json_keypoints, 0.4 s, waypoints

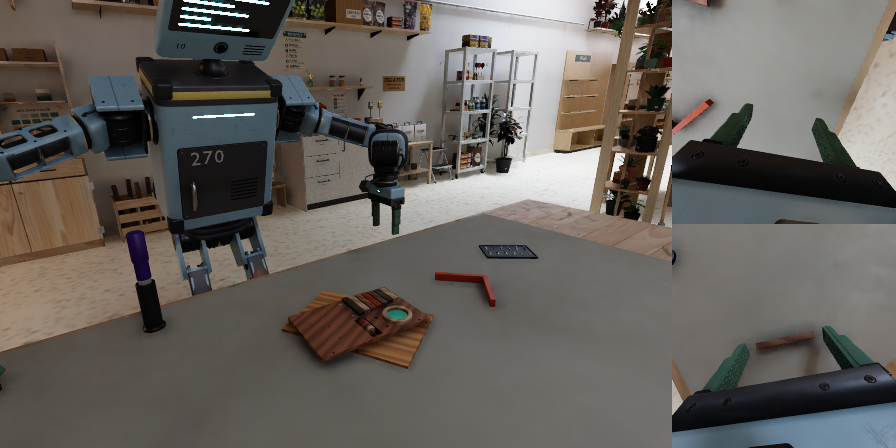R 446 -579 30, 28 53 -80, 88 -47 0, 99. L 427 339 122, 0 1 -100, -100 7 0, 81. Base. Camera 1213 -340 472, -80 52 -31, 55 83 -3
{"right": {"points": [413.1, -641.9, 126.1, 393.4, -551.0, 29.7, 498.9, -606.7, 29.4]}, "left": {"points": [427.3, 338.7, 242.3, 377.0, 342.8, 122.3, 477.4, 335.8, 122.2]}, "base": [0.0, 0.0, 0.000]}

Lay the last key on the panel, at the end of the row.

{"right": {"points": [432.1, -606.2, 151.9, 395.8, -545.3, 38.3, 501.2, -601.0, 37.2]}, "left": {"points": [427.2, 338.8, 242.3, 377.0, 342.9, 122.3, 477.3, 335.9, 122.2]}, "base": [0.0, 0.1, 0.000]}
